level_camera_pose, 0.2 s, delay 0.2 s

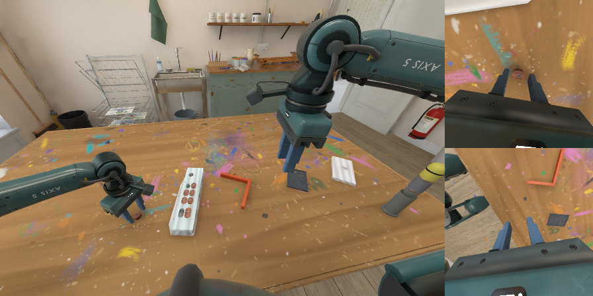R 138 223 257, -1 100 1, 2 -1 100, 33. L -286 481 286, 0 100 -1, -36 -1 -93, 40. Base. Camera 1266, 0 60 80, 100 0 0
R534556314499600501502499600033 L429620321500600499464499407040 B500500500

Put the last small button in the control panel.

L429621322500600499464499407040
